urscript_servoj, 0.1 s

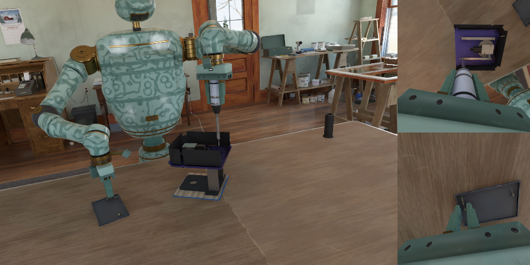R joints 53 36 -66 88 87 -101 -26, 479 -211 31, 0 0 -100, 97 24 0, 14. L joints 99 38 -83 93 133 -121 51, 516 195 311, 1 -1 -100, -70 -71 0, 36. Torso joints 342. Base. Camera 1404 -89 537, -91 22 -34, 27 96 -9
servoj([0.9245, 0.6207, -1.1569, 1.5312, 1.5263, -1.7709, -0.4537]) # right
rq_move(223) # right
servoj([1.7210, 0.6706, -1.4410, 1.6209, 2.3194, -2.1084, 0.8931]) # left
rq_move(172) # left
set_torso([0.342])
set_base([0.000, 0.000, 0.0000])

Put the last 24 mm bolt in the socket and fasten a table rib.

servoj([1.7129, 0.6719, -1.4401, 1.6227, 2.3091, -2.1020, 0.8886]) # left
rq_move(194) # left
